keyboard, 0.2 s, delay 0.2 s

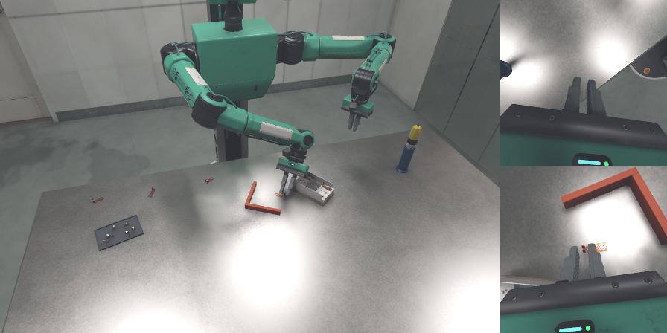R 126 923 927, -30 76 -57, -89 -1 46, 15. L 410 791 1162, -1 100 0, -77 -1 64, 11. Base. Camera 943, 0 65 76, 100 1 0

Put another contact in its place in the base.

R> a2 r5 s5 i11 l6
